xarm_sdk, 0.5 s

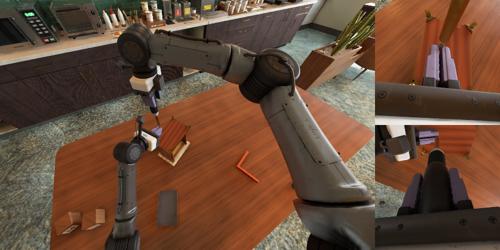R 581 -77 456, 1 1 -100, 73 -69 0, 34. L 578 -58 264, 50 -76 -41, -83 -56 0, 3. Base. Head -27 54. Camera 225 -33 762, 52 -27 -81, -45 -89 0
right.set_servo_cartesian([580.8, -77.1, 455.6, -179.9, -0.6, 46.7])
right.set_gripper_position(309)
left.set_servo_cartesian([578.0, -58.4, 263.6, 179.7, -65.5, -56.0])
left.set_gripper_position(23)
base.move(0.0, 0.0, 0.0)
head.move(-27.0, 53.9)

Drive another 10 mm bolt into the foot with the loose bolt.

right.set_servo_cartesian([581.2, -77.4, 441.9, -179.9, -0.7, 46.7])
right.set_gripper_position(0)
left.set_servo_cartesian([578.2, -58.5, 263.8, 179.7, -65.5, -56.0])
left.set_gripper_position(49)
base.move(0.1, 0.0, 0.0)
head.move(-27.1, 53.9)
